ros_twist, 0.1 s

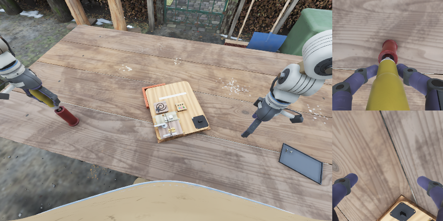R 337 -322 117, -1 0 -100, -77 64 0, 90, tips 0 -53 146, 0 53 147. L 411 446 159, -4 -6 -100, 18 98 -6, 22, tips 0 19 146, 0 -19 146. Base. Head 0 57. Camera 92 1 598, 54 0 -84, 0 -100 0

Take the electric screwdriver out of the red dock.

right_twist: {linear: {x: 0.000, y: 0.000, z: 0.000}, angular: {x: 0.00, y: 0.00, z: 0.00}}
right_gripper: {position: 0.090}
right_thumb: {thumb_x: 0.000, thumb_y: 0.000, thumb_z: 0.000}
right_index: {index_x: 0.000, index_y: 0.000, index_z: 0.000}
left_twist: {linear: {x: -0.002, y: 0.004, z: 0.184}, angular: {x: 0.00, y: 0.00, z: 0.00}}
left_gripper: {position: 0.007}
left_thumb: {thumb_x: 0.000, thumb_y: 0.000, thumb_z: 0.000}
left_index: {index_x: 0.000, index_y: 0.000, index_z: 0.000}
cmd_vel: {linear: {x: 0.000, y: 0.000}, angular: {z: 0.00}}
head: {pan: 0.00, tilt: 0.00}
